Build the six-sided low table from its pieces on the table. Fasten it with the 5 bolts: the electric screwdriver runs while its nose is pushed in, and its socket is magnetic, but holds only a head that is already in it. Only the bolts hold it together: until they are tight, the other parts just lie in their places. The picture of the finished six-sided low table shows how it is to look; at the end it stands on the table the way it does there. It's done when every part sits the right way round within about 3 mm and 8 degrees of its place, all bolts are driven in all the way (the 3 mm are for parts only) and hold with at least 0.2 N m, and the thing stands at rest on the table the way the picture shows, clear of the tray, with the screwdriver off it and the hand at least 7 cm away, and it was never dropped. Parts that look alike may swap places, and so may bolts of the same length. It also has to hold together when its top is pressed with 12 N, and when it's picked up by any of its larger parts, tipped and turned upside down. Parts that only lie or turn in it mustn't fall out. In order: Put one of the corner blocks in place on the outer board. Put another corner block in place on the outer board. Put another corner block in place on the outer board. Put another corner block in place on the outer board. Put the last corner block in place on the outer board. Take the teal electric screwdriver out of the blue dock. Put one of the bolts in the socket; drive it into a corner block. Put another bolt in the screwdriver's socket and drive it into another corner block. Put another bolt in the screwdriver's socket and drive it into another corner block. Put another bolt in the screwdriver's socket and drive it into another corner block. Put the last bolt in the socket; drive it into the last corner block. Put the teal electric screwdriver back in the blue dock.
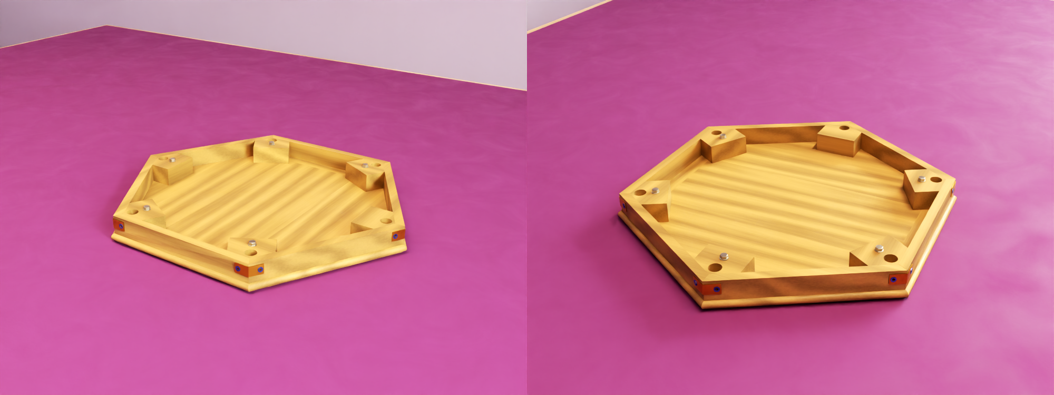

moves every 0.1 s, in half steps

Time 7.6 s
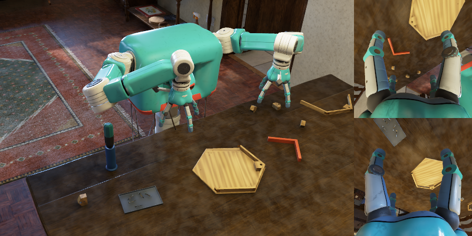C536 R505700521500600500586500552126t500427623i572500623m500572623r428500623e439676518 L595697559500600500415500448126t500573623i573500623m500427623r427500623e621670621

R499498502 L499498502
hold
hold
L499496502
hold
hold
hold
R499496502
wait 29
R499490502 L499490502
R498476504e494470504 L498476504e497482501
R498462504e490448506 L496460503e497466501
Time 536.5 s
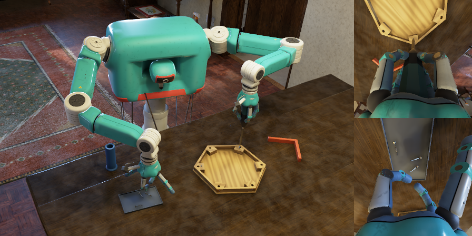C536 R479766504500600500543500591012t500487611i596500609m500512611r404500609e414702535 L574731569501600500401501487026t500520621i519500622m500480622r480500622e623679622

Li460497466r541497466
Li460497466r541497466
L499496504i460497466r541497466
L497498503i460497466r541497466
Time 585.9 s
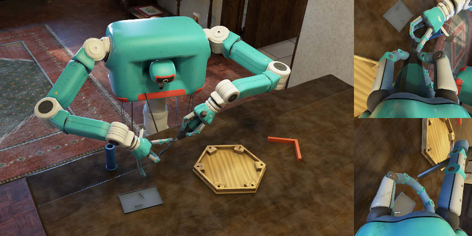C536 R486756530568571520543485411000t500496611i590500614m500504611r416500617e383718548 L513727540433571480432430478026t500520621i519500622m500480622r480500622e605696596

L499496504450550485500i460497466r541497466
L499496502452550486500i460497466r541497466
L499496502462540489500i460497466r541497466
L500494500496504499500i460497466r541497466
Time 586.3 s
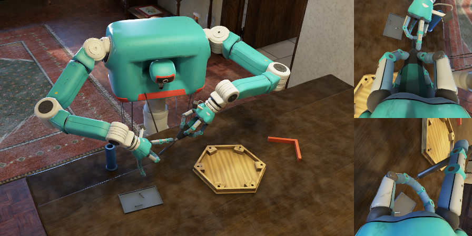C536 R486756530568571520543484411000t500496611i590500614m500504611r416500617e383718548 L513728540432571479426437523026t500520621i519500622m500480622r480500622e605697596

L500494500533468510500i460497466r541497466
L498494499550448515500i460497466r541497466
L498494499554442516500i460497466r541497466
L500496500556442516500i460497466r541497466e499486496
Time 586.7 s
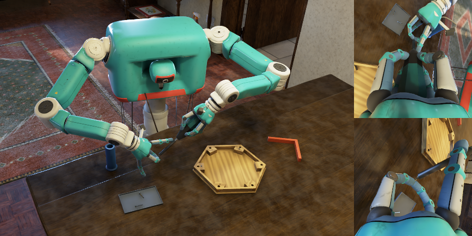C536 R486756530568571520543484411000t500496611i590500614m500504611r416500617e383718548 L513727539433571479431430482026t500520621i519500622m500480622r480500622e605696596

R499496502 L500496500556442516500i460497466r541497466
L500494500554446516500i460497466r541497466
L499496502544456513500i460497466r541497466
L499496502510490501500i460497466r541497466
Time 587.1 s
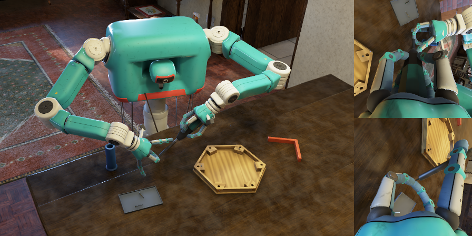C536 R486756530568571520543485411000t500496611i590500614m500504611r416500617e383718548 L513728539433571481456440433026t500520621i519500622m500480622r480500622e605694595

L499496502475526493500i460497466r541497466
L499494502460542488500i460497466r541497466
L501494502462538489500i460497466r541497466
L499494502490508497500i460497466r541497466
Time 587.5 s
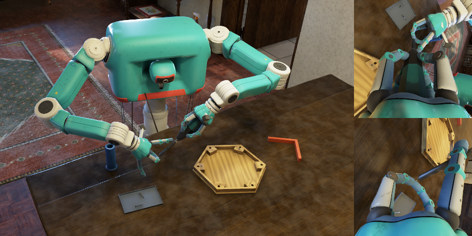C536 R486756530568571520543484411000t500496611i590500614m500504611r416500617e383718548 L513728539433571480439432460026t500520621i519500622m500480622r480500622e605695595

L499494502521478506500i460497466r541497466
L499494502521478506500i460497466r541497466
Li460497466r541497466
Li460497466r541497466
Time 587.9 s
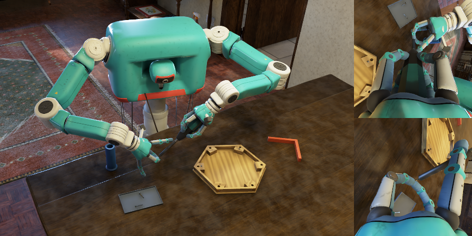C536 R486756530568571520543485411000t500496611i590500614m500504611r416500617e383718548 L513728539433571480446435447026t500520621i519500622m500480622r480500622e605695595

Li460497466r541497466
Li460497466r541497466
Li460497466r541497466
Li460497466r541497466
Li460497466r541497466
Li460497466r541497466
Li460497466r541497466
Li460497466r541497466
Li460497466r541497466
Li460497466r541497466
Li460497466r541497466
Li460497466r541497466
Rt500503498 Li460497466r541497466
Li460497466r541497466
Li460497466r541497466
Li460497466r541497466
Li460497466r541497466
Li460497466r541497466
Li460497466r541497466
Li460497466r541497466
Li460497466r541497466
Li460497466r541497466
Li460497466r541497466
Li460497466r541497466
Li460497466r541497466
Li460497466r541497466
Li460497466r541497466
Li460497466r541497466
Li460497466r541497466
Li460497466r541497466
Li460497466r541497465
Li460497466r541497465
Li460497466r541497466
Li460497466r541497466
Li460497466r541497466
Li460497466r541497465
Li460497466r541497465
Li460497466r541497466
Li460497466r541497466
Li460497466r541497466
Li460497466r541497465
Li460497466r541497465
Li460497466r541497465
Li460497466r541497466
Li460497466r541497466
Li460497466r541497466
Li460497466r541497465
Li460497466r541497465
Li460497466r541497465
Li460497466r541497466
Li460497466r541497466
Li460497466r541497465
Li460497466r541497465
Li460497466r541497465
Li460497466r541497466
Li460497466r541497466
Li460497466r541497465
Li460497466r541497465
Rm500494495 Li460497466r541497465
Li460497466r541497466
Li460497466r541497466
Li460497466r541497465
Li460497466r541497465
Li460497466r541497465
Li460497466r541497466
Li460497466r541497466
Li460497466r541497465
Li460497466r541497465
Li460497466r541497465
Li460497466r541497465
Li460497466r541497465
Li460497466r541497465
Li460497466r541497466
Li460497466r541497466
Li460497466r541497465
Li460497466r541496465
Li460497466r541496465
Li460496466r541496465
Li460496466r541496465
Li460496466r541496465
Li460496466r541496465
Li460496466r541496465
Li460496466r541496465
Li460496466r541496465
Li460496466r541496465
Li460496466r541496465
Li460496466r541496465
Li460496466r541496465
Li460496466r541496465
Li460496465r541496465
Li460496465r541496465
Li460496466r541496465
Li460496466r541496465
Li460496466r541496465
Li460496466r541496465
Li460496465r541496465
Li460496465r541496465
Li460496466r541496465
Li460496466r541496465
Li460496466r541496465
Li460496466r541496465
Li460496465r541496465
Li460496465r541496465
Li460496466r541496465
Li460496466r541496465
Li460496466r541496465
Li460496466r541496465
Li460496465r541496465
Li460496465r541496465
Li460496466r541496465
Li460496466r541496465
Li460496466r541496465
Li460496466r541496465
Li460496466r541496465
R499496502500502500500r498500500 Li460496465r541496465
R499496502504506501500i501500499r496500498 Li460496465r541496465
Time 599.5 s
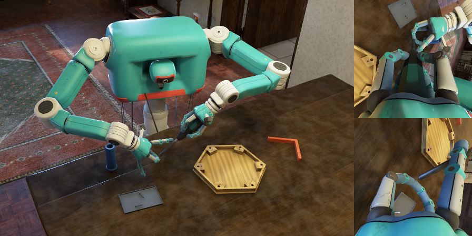C536 R486756530568571520542485410000t500496611i590500614m500504611r414500616e383718548 L513728539433571480446435447026t500520621i519500622m500480622r480500622e605695595

R499498504508508502500i502500498r496500498 Li460496466r541496465
R499498504510510503500r497500498 L499496502i460496466r541496465
R497496503510510503500i503500497r497500498 Li460496466r541496465
Rr498500498 Li460496465r541496465
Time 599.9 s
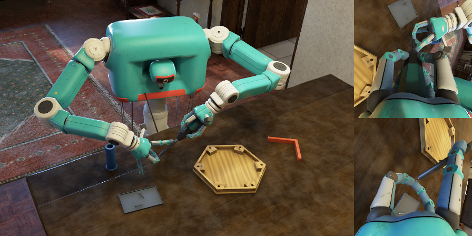C536 R486756531568571520536492407000t500496611i589500615m500504611r410500614e383718549 L513728539433571480446435447026t500520621i520500622m500480622r480500622e605695595

R499498502i501500500m500496497 Li460496465r541496465
Rt500501499m500499499r501500500 Li460496466r541496466
Rt500499500m500501500 Li460496465r541496465
Rt500497500i499500501m500502500r501500501 Li460496465r541496465
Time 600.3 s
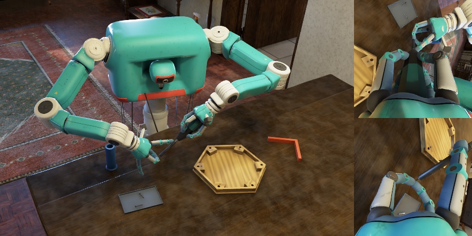C536 R486756531568571520536492407000t500495611i589500614m500505611r411500614e383718549 L513728539433571480446435447026t500520621i519500622m500480622r480500622e605695595

Rt500496500m500504500r502500502 Li460496466r541496465
Rt500495500m500505500r501500501 Li460496466r541496465
Rt500492500i503500498m500509499r496500497 Li460496466r541496465
Ri505500496m500509500r494500495 Li460496466r541496465
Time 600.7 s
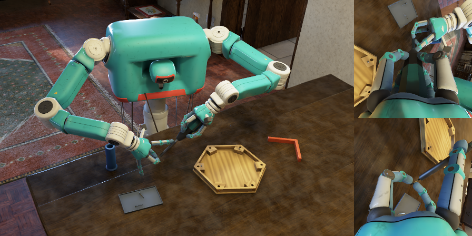C536 R486756531568571520536492407007t500490611i589500614m500510611r411500615e383718549 L513728539433572480446435447026t500520621i519500622m500480622r480500622e605695595

Rm500505500r493500495 Li460496466r541496465
Li460496466r541496465
Ri505500495r497500498 Li460496465r541496465
R499496502496496499500i503500497 L503490503i460496465r541496465
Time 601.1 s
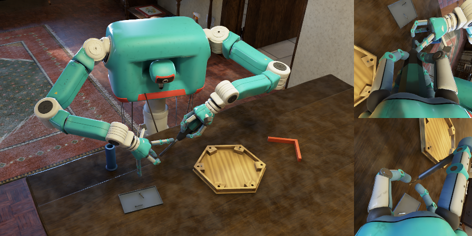C536 R486756531568571520536492407016t500486611i594500610m500515611r404500609e383718549 L513728539433572480446435447026t500520621i519500622m500480622r480500622e605695595

R500496500492492498500 L507486504i460496465r541496465
R500496500490490497500i502500498 L515478504i460496466r541496466
R500496500490490497500r499500499 L525470507i460496466r541496466
R500496500492494498500i502500498 L535460510i460496466r541496466
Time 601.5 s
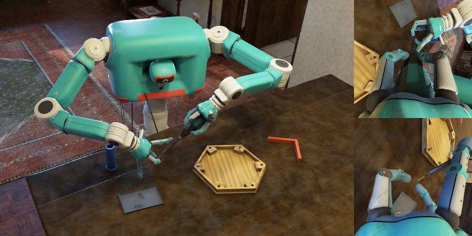C536 R486757530568571520542485411017t500485611i594500611m500515611r405500610e383718549 L517724540433572480446435447026t500520621i519500622m500480622r480500622e607693597

R494496500 L542454514i460496465r541496465
R467496492500500500500t500503499m500496498r500500499 L544450515501502498500i460496466r541496466
R445494482505506504500t500507496i499500500m500490494r502500502 L546454505501510490500i460496466r541496466
R446482478523528515500t500510493i497500502m500485489r504500503 L550474471497530468500i460496466r541496466
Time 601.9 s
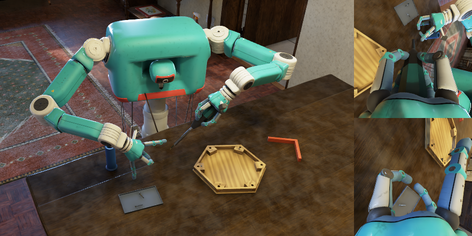C536 R478756528567572519538489408007t500490609i592500613m500510608r407500612e379716550 L528715541437576484439438451026t500520621i519500622m500480622r480500622e611687602

R461468478539552524500t500508494i496500503m500487491r505500504 L556494437494548448500i460496466m500541466r541496466
R479462479546562528500t500496504i507500494m500505505r496500496 L554506422495558438500i460496466r541496465
R492462485550566529500 L552512423494560436500i460496466r541496466
R498464487550570529500 L548512429494558436500i460496466m500541465r541496465
